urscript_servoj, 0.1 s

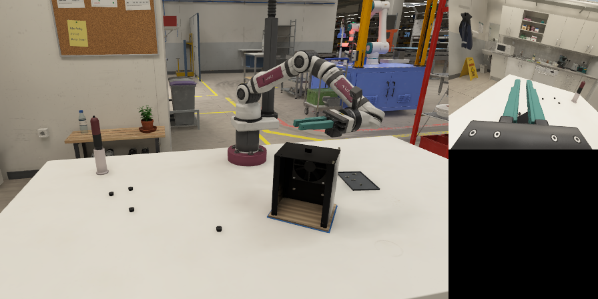R joints -27 57 70 -128 130 -108, 502 -2 290, 20 -98 3, -97 -19 14, 13. Camera 1206 -345 497, -92 19 -34, 20 98 -1
servoj([-0.4790, 0.9987, 1.2138, -2.2409, 2.2744, -1.8775])
rq_move(214)

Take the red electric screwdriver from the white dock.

servoj([-0.4099, 0.9013, 1.3693, -2.2056, 2.2819, -1.7953])
